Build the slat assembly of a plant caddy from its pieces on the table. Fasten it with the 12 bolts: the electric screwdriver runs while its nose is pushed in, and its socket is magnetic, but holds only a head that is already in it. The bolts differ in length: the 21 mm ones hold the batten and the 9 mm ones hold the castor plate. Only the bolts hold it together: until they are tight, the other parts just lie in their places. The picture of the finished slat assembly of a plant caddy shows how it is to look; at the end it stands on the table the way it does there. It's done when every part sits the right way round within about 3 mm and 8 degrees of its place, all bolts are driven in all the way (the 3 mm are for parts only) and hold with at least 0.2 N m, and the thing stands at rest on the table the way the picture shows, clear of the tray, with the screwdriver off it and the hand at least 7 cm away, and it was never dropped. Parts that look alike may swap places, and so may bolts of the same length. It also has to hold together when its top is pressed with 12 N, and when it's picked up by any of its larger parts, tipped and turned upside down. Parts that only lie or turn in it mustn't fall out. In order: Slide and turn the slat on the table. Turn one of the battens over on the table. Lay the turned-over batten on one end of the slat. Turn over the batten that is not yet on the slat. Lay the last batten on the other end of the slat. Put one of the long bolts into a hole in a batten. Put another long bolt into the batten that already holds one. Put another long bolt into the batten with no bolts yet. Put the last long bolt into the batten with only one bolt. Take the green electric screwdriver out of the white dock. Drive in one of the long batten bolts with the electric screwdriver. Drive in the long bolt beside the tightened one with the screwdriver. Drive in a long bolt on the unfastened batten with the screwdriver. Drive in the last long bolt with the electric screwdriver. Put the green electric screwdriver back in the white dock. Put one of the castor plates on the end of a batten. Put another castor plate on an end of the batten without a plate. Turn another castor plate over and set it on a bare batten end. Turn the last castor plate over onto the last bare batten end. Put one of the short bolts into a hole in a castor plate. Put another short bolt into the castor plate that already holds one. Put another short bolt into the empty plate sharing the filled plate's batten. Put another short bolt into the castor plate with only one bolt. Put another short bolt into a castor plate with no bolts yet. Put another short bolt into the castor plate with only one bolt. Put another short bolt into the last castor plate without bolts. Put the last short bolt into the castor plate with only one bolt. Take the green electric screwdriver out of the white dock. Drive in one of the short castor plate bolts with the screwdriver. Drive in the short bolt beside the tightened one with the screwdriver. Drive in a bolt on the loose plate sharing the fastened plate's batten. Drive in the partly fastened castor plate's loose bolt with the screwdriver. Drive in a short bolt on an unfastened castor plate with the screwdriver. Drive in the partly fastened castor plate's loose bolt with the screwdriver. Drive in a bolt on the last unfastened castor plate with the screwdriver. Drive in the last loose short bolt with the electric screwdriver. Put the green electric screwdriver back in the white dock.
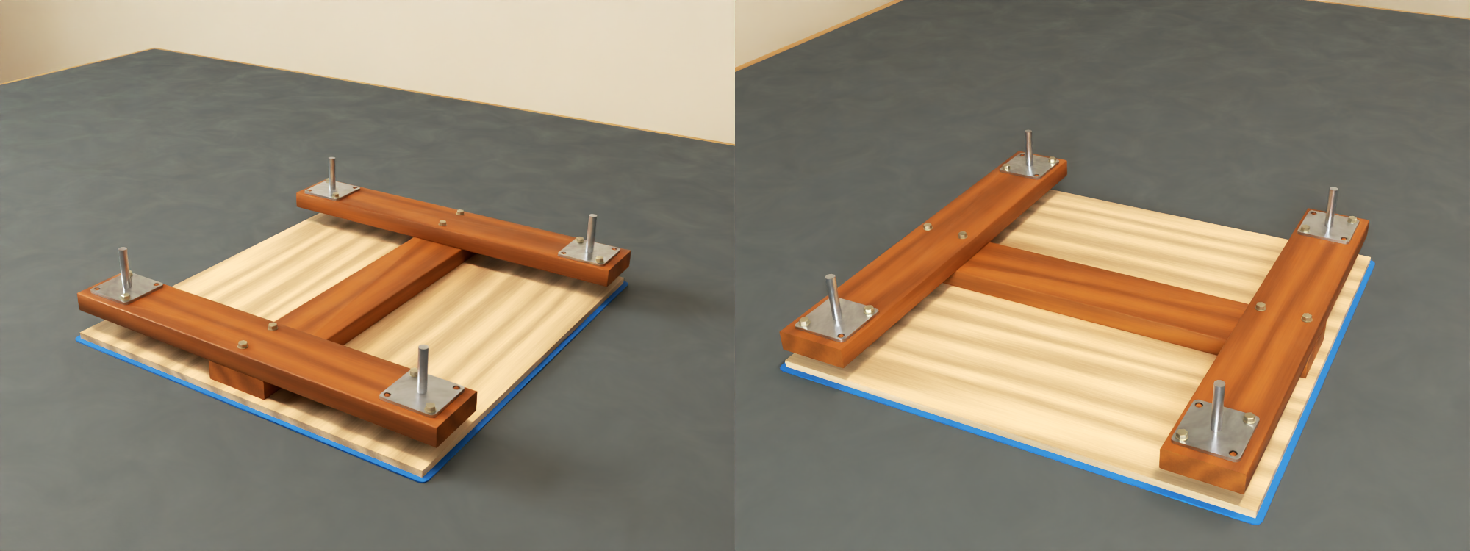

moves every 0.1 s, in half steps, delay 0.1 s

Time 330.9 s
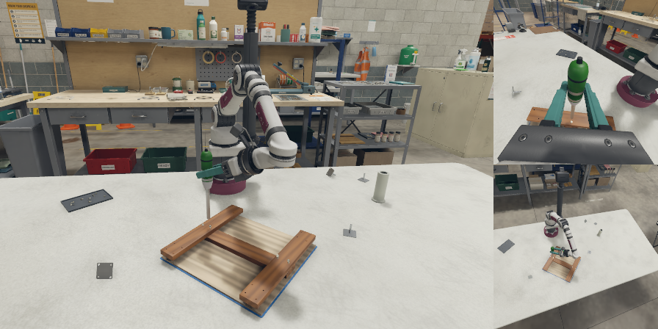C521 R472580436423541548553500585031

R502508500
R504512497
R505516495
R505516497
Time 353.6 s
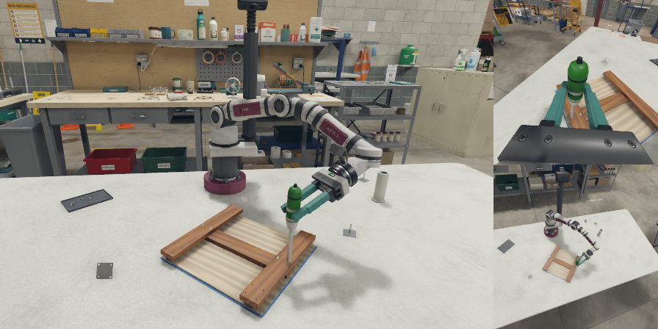C521 R526587396419540457453500588031

hold
hold
hold
hold
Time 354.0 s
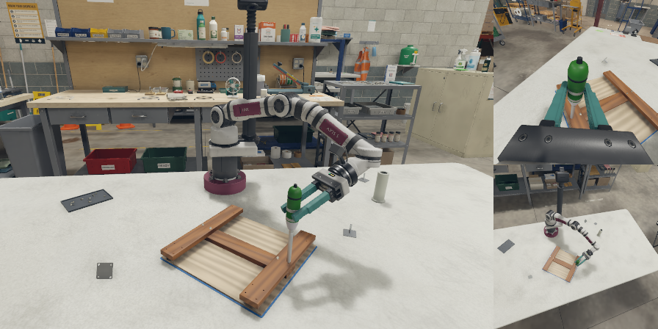C521 R526587396419540457453500588031

R498506500
hold
hold
R498506500
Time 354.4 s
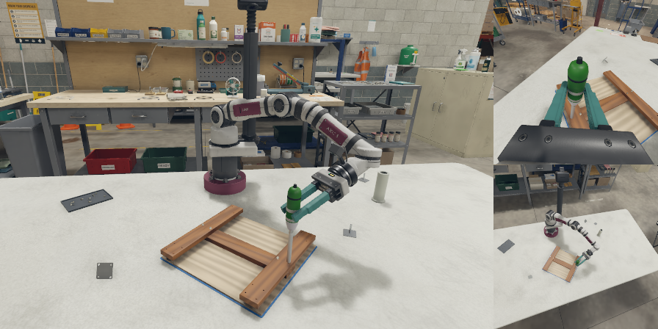C521 R526588396419540457453500588031

hold
R498508500
hold
hold
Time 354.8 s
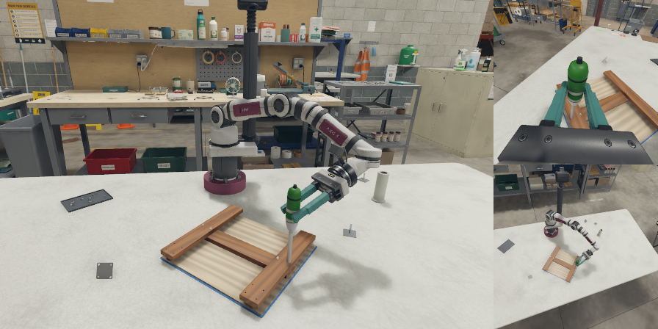C521 R526588396419540457453500588031

hold
hold
hold
R498508500
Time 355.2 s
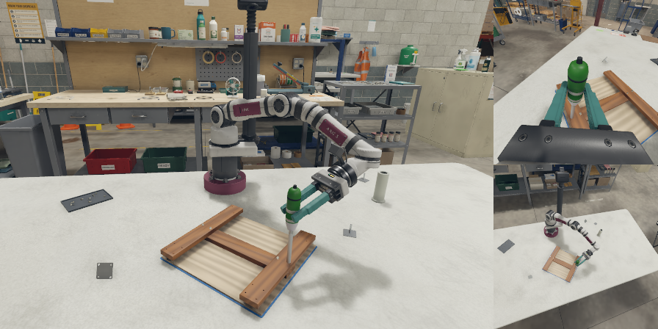C521 R525588396419540457453500588031

hold
R498508500
hold
R500508500
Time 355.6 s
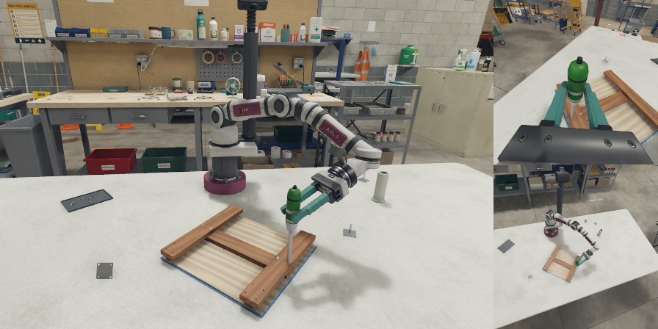C521 R525588396419540457453500588031

hold
hold
hold
hold
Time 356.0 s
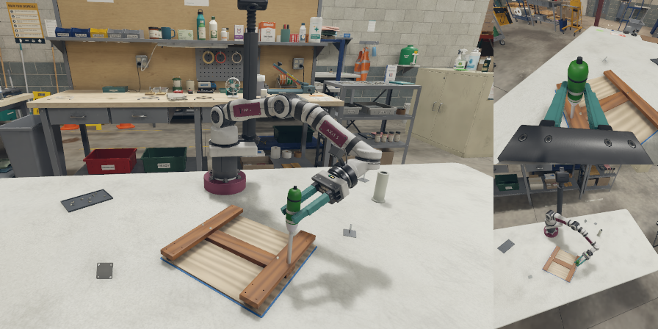C521 R526589396419540457453500588031

hold
hold
hold
hold
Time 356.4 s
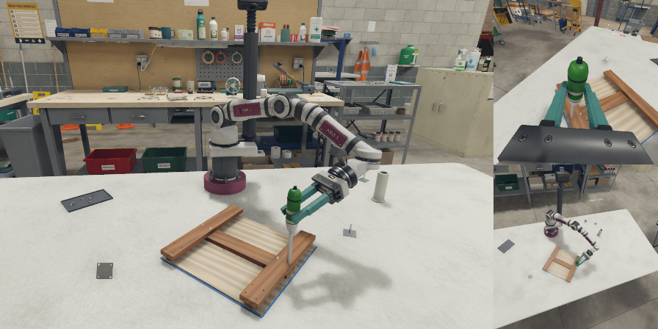C521 R526589396419540457453500588031

hold
hold
hold
hold
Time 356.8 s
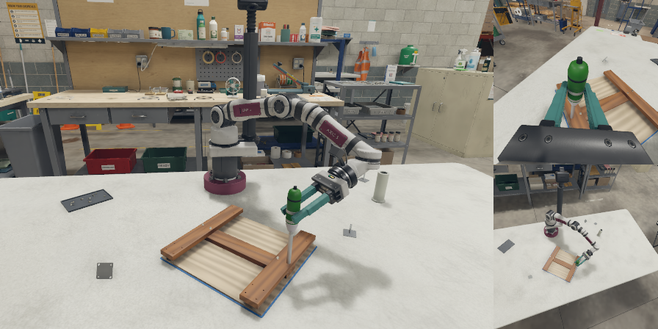C521 R526589396419540457453500588031

hold
hold
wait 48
R498504500
R498500500
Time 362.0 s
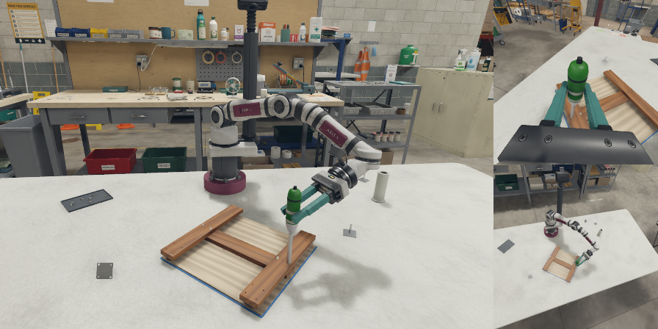C521 R526589396419540457453500588031

R500492500
R502484502
R511476506502496502500
R521472514505490503500
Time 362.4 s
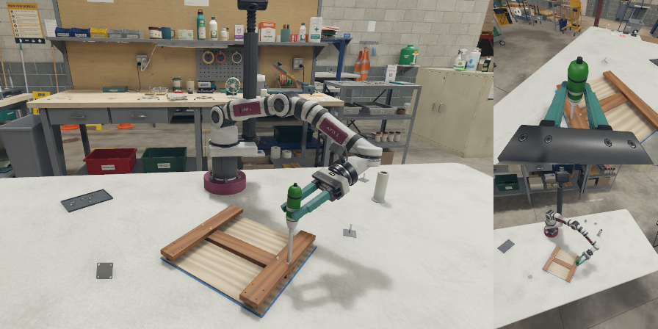C521 R526586396419541457453500588031

R536474527506484507500
R551478538508478511500
R559480549511472512500
R563482556511468512500
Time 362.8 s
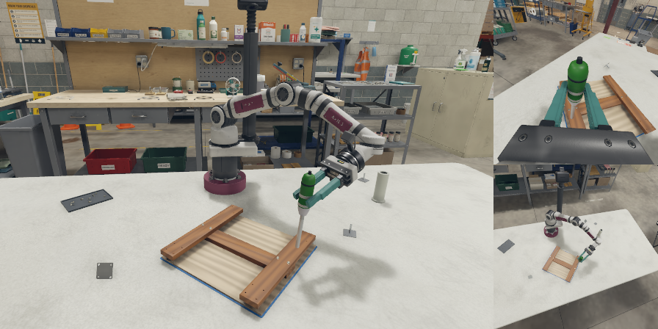C521 R535581403424538447440492580031

R564486560508468511500
R564486562508468511500
R564484564508468509500
R569482565508466507500
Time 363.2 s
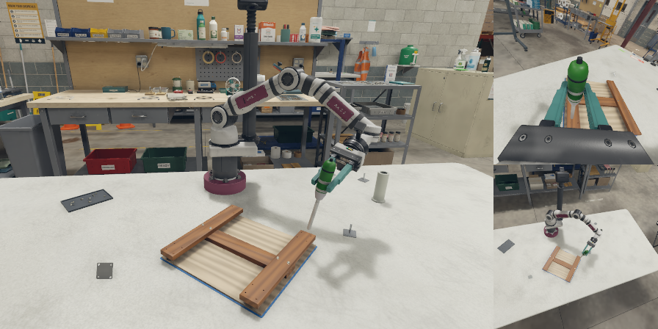C521 R549578416437536432423482562031

R571484567506464507500
R570484569505464505500
R572484571505466503500
R574486570504466501500
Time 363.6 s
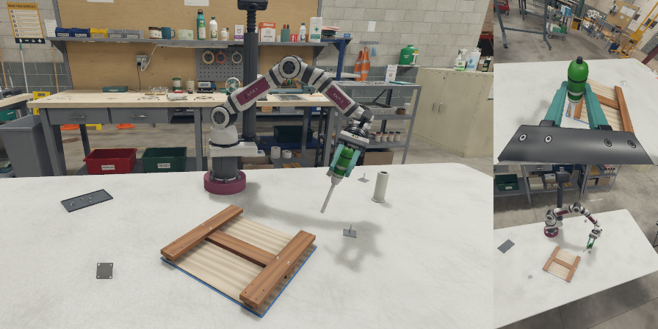C521 R564574431456537418410477538031

R574484570504464497500
R574484572503464495500
R576482572503466495500
R579480567503468493500
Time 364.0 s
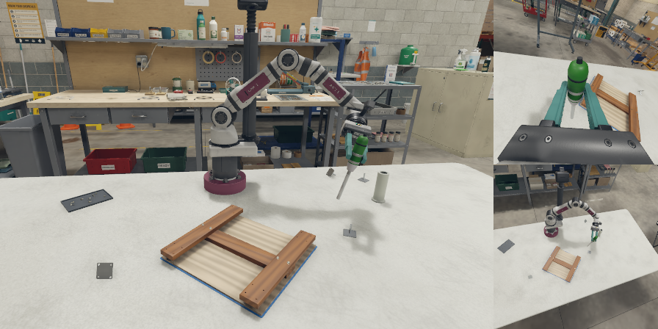C521 R581571447479539410403478513031

R579480565502468491500
R582482569502468491500
R580486571504470489500
R578488572504472489500
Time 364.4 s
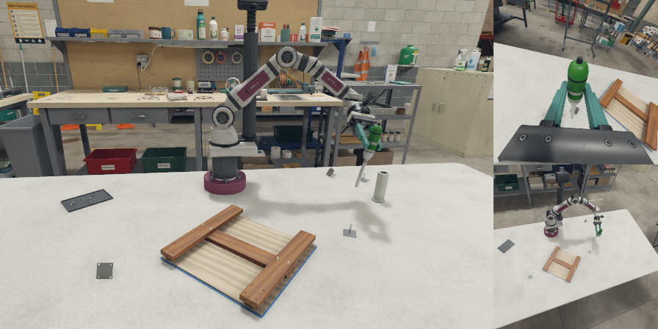C521 R598567462503541409402483489031

R577486576502472489500
R578484578501472487500
R576486578503472487500
R573488577504474489500
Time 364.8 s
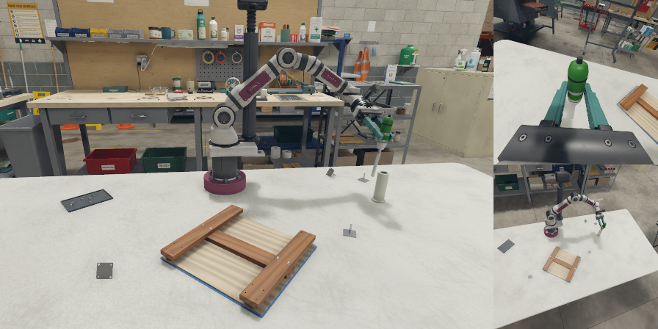C521 R614564478525541412405492470031

R561494569504478489500
R549502559502482491500
R533514542501486494500
R519530525501492496500
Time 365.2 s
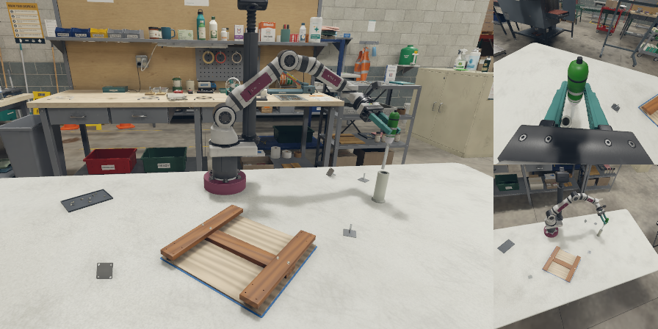C521 R626564492540541418410498456031

R510544510502496498500
R503552504
R500558502
R500560502
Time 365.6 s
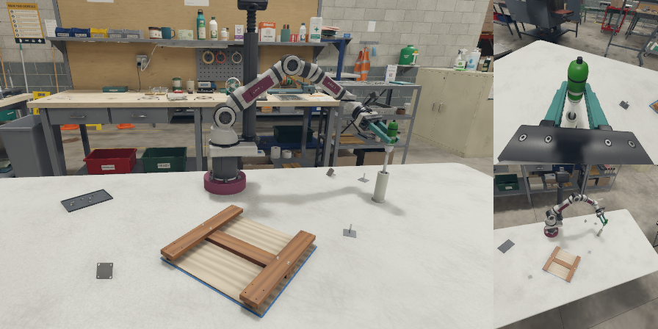C521 R628574495543541419412500453031

R500562500
R500562498
R500556498
R500546500
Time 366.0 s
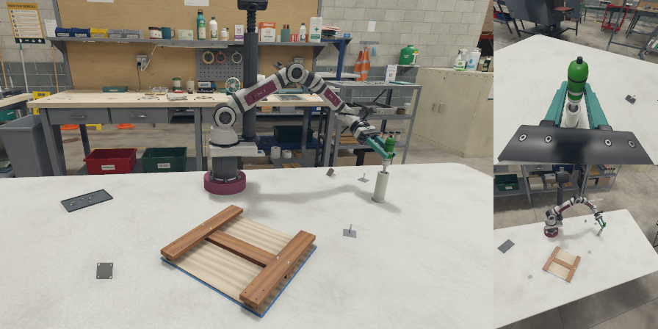C521 R628588494542541419411500454031

R500532502
R498520502
R498514500
R498508500
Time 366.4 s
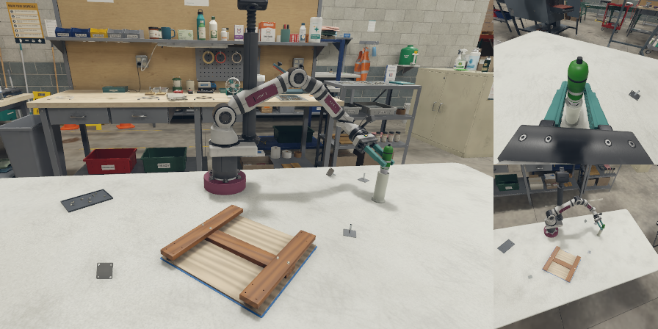C521 R628594495543541419412500453031

hold
hold
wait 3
R500502500500500500523
hold
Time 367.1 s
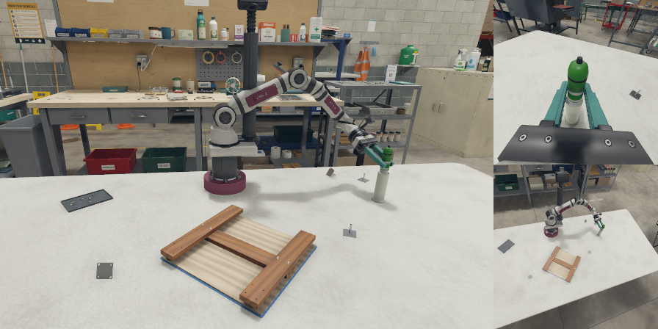C521 R628595495543541419412501453034

hold
hold
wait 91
R498498502
R495494507
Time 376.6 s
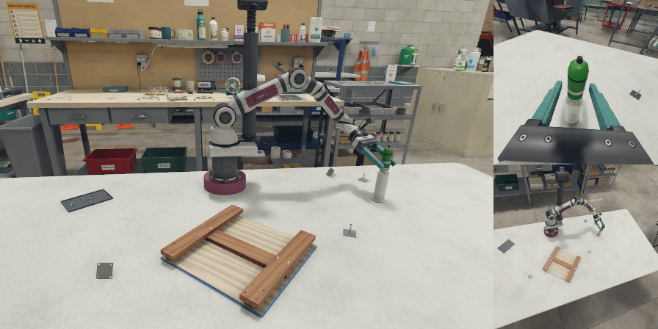C521 R628595495543541419412500453054

R491492516
R487488527
R485486534
R483486534504504499500
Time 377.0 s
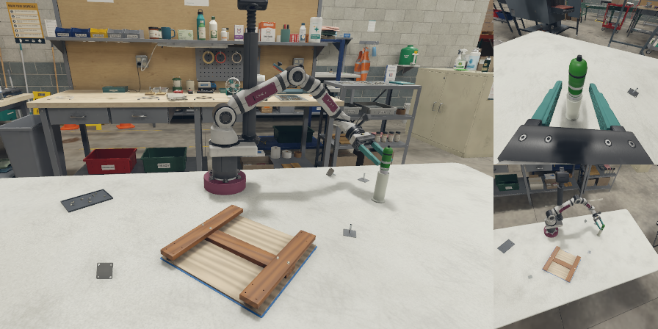C521 R626593499543541419412500453054

R485490534510508498500
R489498533513512495500
R494506530519516494476
R499512525525520493500
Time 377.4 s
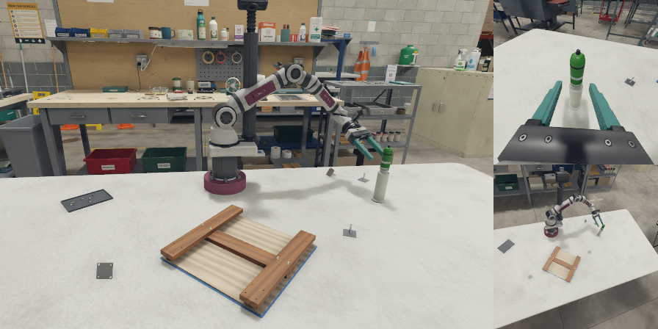C521 R623592507539546420409506459054

R503518524527522492500
R503522524529522492500
R503522524529522492500
R503522524529520492500
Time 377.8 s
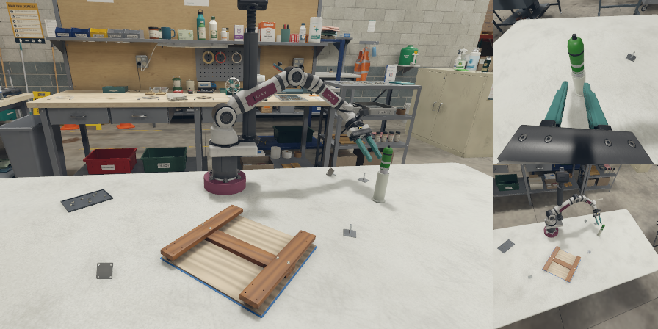C521 R623596512529560426404519478030

R505520523531520491500
R505520525531520493500
R505520525530520496500
R506518527530518496500
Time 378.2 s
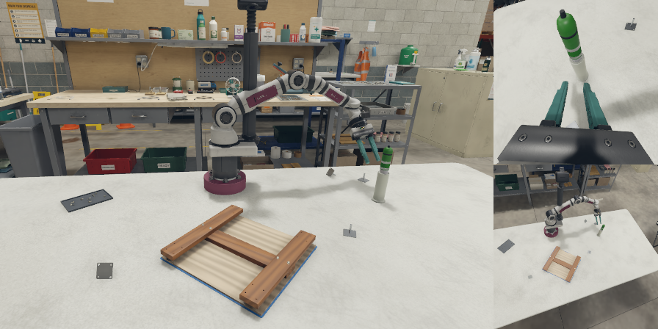C521 R624600518522574437404526498030

R504520528532518495500
R504520528532518495500
R504520530532518497500
R505520532533518499500
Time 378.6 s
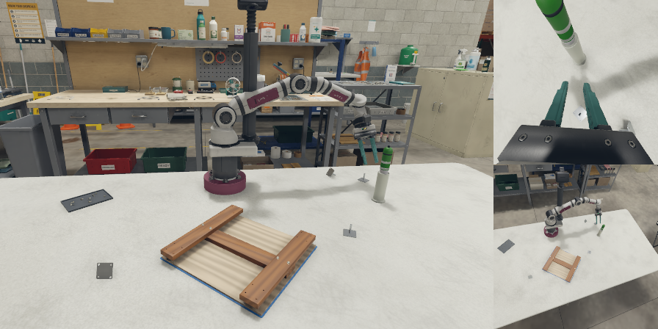C521 R625604524516587453406527518030

R505520532535518499500
R507518531535518499500
R507518531533516499500
R506520529533516499500
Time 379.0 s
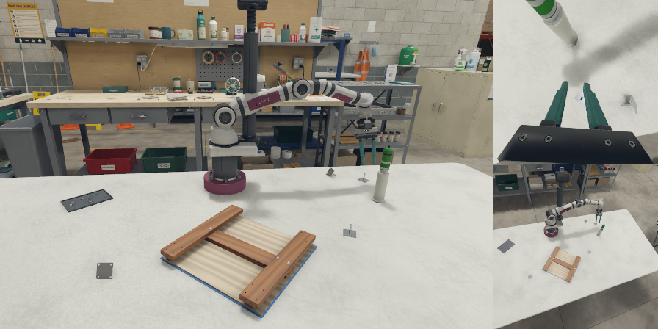C521 R626608531511596473409521537030

R506518529533516499500
R507516531533516501500
R507518531533514501500
R508520529529512502500
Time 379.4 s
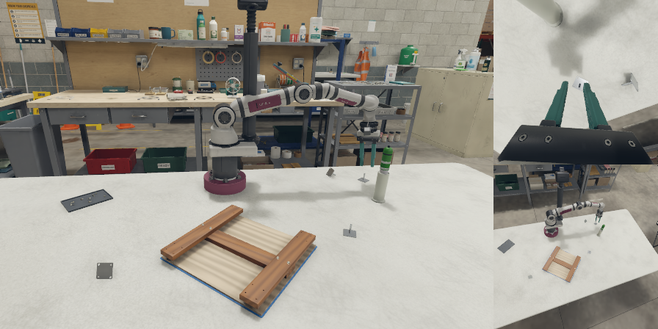C521 R627612538509600496415510551030

R507522523523510501500
R504526518516508501500
R502524510510504500500
R503518504
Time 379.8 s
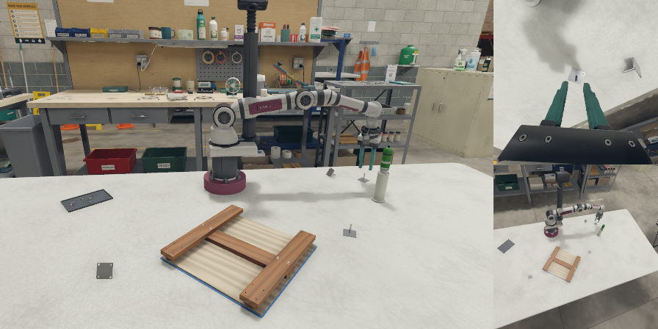C521 R628617542508599510419500558030

R502512502
hold
R500502500
hold
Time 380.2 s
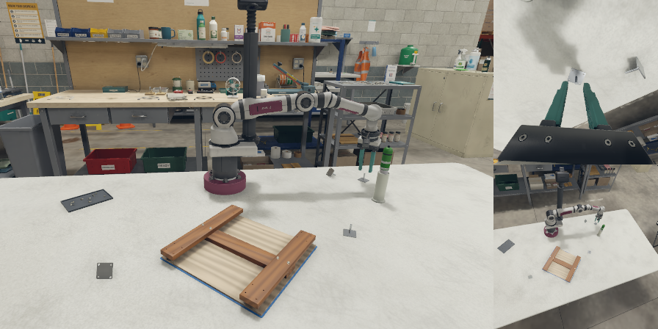C521 R629620543508599511419500558030

hold
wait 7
R500504500
R500510502500500500488
R501518504
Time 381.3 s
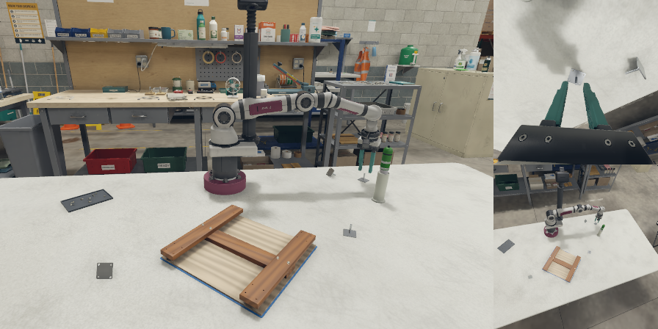C521 R629620543508599511419500558030

R501524504
R500524502
R500522502
R500520502
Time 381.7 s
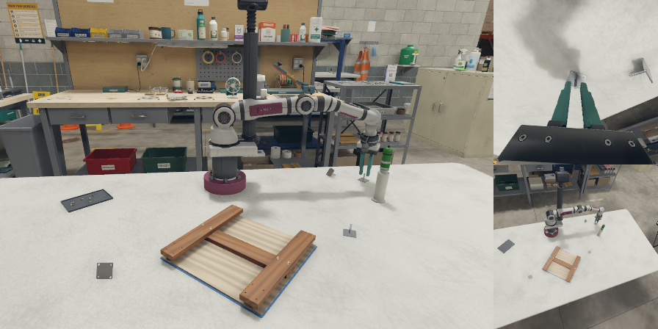C521 R629625543508599511418500558018

R502516502
R502512502
R502508502
hold
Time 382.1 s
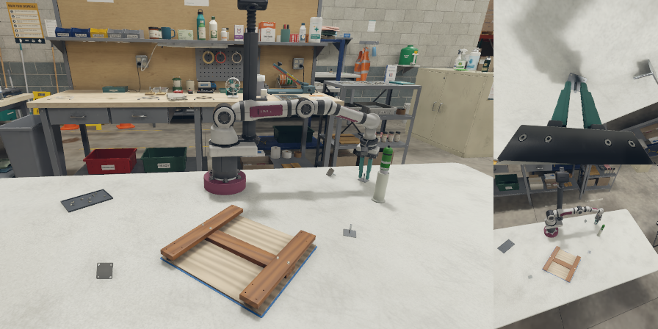C521 R629628544508599511419500558018

hold
R500500500500500500482
hold
hold
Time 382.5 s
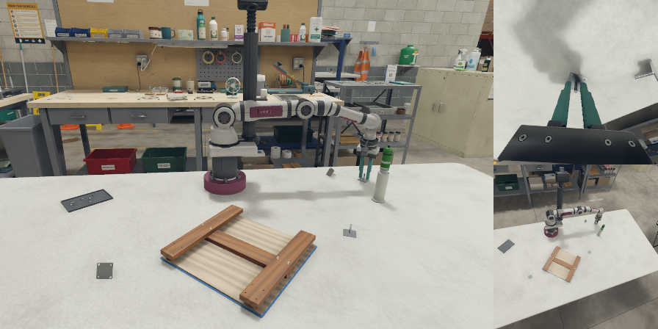C521 R629628544508599511418500558016

hold
hold
hold
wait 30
R500496500
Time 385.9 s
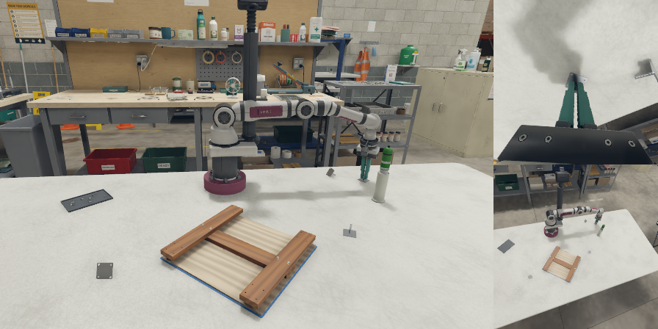C521 R629628544508599511418500558005

R500492500
R498482500
R498472500
R492466491501500504500
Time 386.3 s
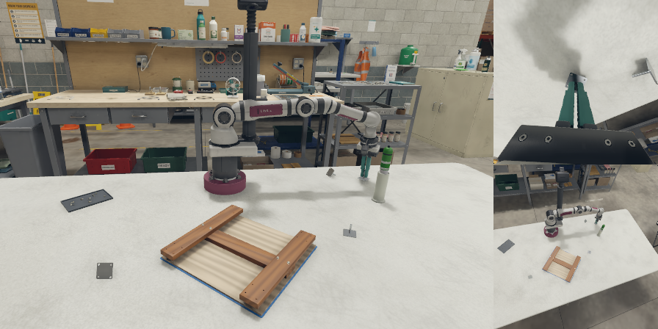C521 R629625544508599511419500558005

R483464479499500506500
R469470461498498511500
R454476446499498513500
R439480435499498516500
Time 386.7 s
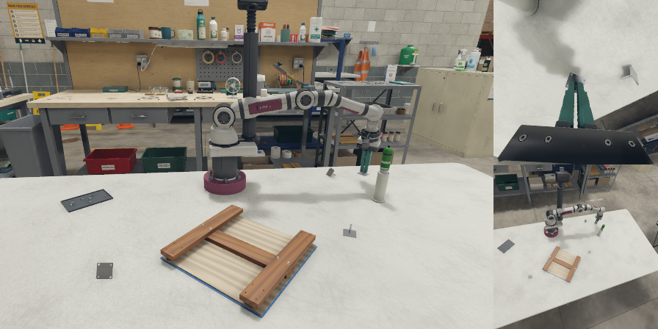C521 R624619538503599511418496557005

R428480427500496518500
R421480427500496518500
R420482429502496518500
R418484431501496516500
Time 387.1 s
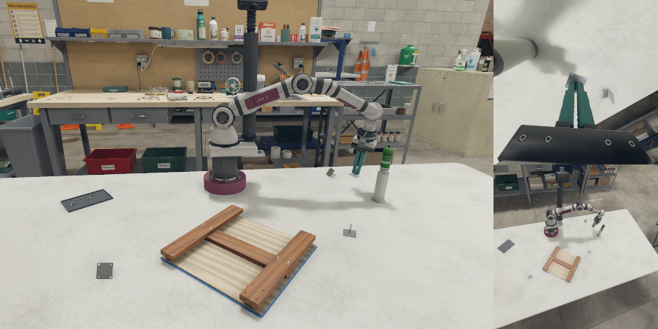C521 R607614521491599512418486555005

R419486433503496516500
R417484436505496513500
R417484438504496511500
R416484438506494509500
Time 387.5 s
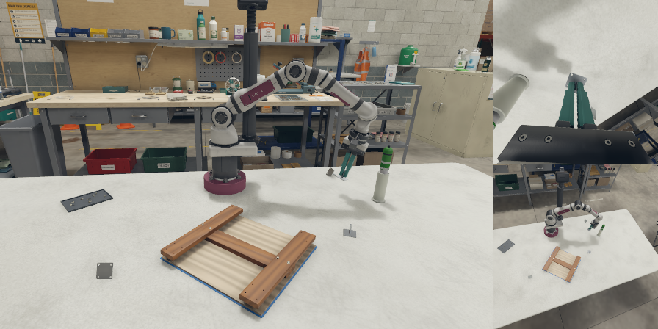C521 R592611508484598515418478553005

R416484438508494509500
R417484436508496507500
R421486435507496503500
R428488429506494499500
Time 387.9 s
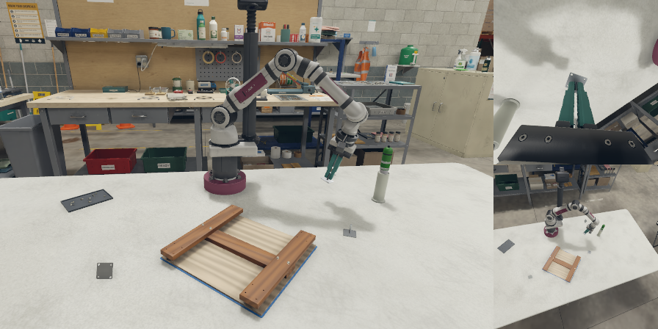C521 R574608495481596520417473549005

R435488424505492497500
R442490420505492495500
R450496416504494491500
R457500411501494487500
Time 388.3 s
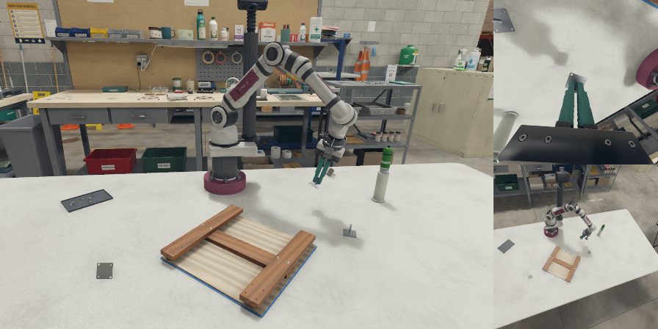C521 R561605478484596524414474544005

R464502407497492486500
R472504404495492485500
R477504401493492485500
R477506401491492486500
